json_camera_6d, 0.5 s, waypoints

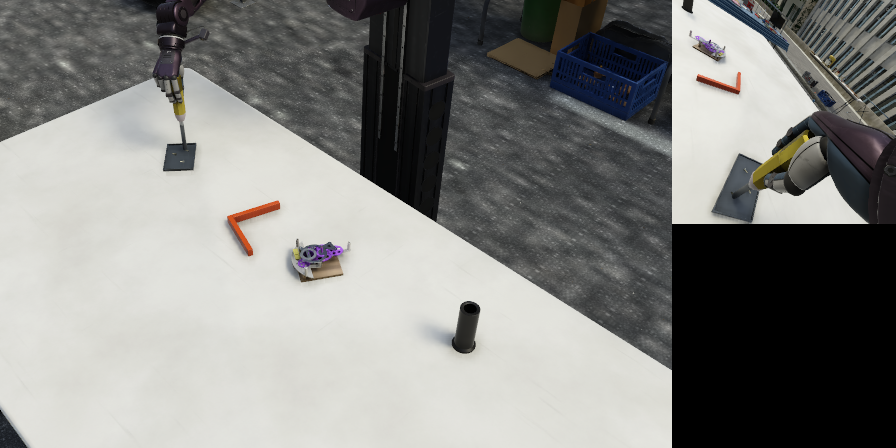R -396 -316 1846, 5 82 57, -13 57 -81, 21, tips 12 13 104, 19 45 105, 5 47 105, -8 36 47, -18 35 42. Base. Camera 1164, 1 -75 -66
{"arm": {"position": [-0.396, -0.316, 1.846], "rotation": [0.990, 0.033, -0.139, -0.133, 0.569, -0.812], "gripper": 0.021, "thumb": [0.012, 0.013, 0.104], "index": [0.019, 0.045, 0.105], "middle": [0.005, 0.047, 0.105], "ring": [-0.008, 0.036, 0.047], "little": [-0.018, 0.035, 0.042]}, "base": [0.000, 0.000, 0.000]}

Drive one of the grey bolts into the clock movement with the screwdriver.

{"arm": {"position": [-0.398, -0.316, 1.846], "rotation": [0.990, 0.032, -0.141, -0.134, 0.567, -0.813], "gripper": 0.006, "thumb": [0.012, 0.026, 0.102], "index": [0.019, 0.041, 0.104], "middle": [0.005, 0.039, 0.101], "ring": [-0.008, 0.036, 0.047], "little": [-0.018, 0.034, 0.043]}, "base": [0.000, 0.000, 0.000]}
